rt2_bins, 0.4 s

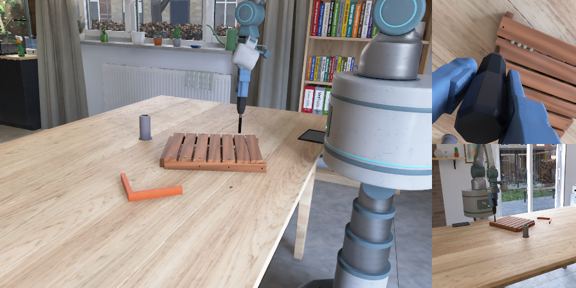R 455 -9 188, 4 2 -100, -46 89 0, 29. Base. Camera 65 1122 405, 37 -87 -32, -92 -40 3

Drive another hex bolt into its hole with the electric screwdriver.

0 128 129 123 128 128 128 255 128 128 128
